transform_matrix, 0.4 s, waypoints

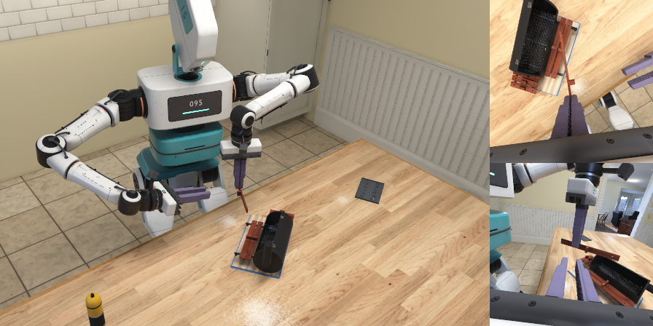R 418 -74 181, -14 96 -23, 99 14 0, 18. L 412 55 178, 0 0 -100, -23 -97 0, 3. Base. Camera 1522 -521 1094, -74 39 -55, 44 90 6
right matrix: -0.030 0.990 -0.135 0.418 0.228 0.138 0.964 -0.074 0.973 -0.002 -0.230 0.181; gripper: 0.018
left matrix: 0.972 -0.233 0.002 0.412 -0.233 -0.972 0.005 0.055 0.001 -0.005 -1.000 0.178; gripper: 0.003
base: 0.000 0.000 0.000

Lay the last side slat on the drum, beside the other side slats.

right matrix: -0.001 1.000 -0.016 0.428 0.021 0.016 1.000 -0.048 1.000 0.000 -0.021 0.170
left matrix: 1.000 -0.014 -0.002 0.392 -0.014 -1.000 0.001 0.006 -0.002 -0.001 -1.000 0.178; gripper: 0.000
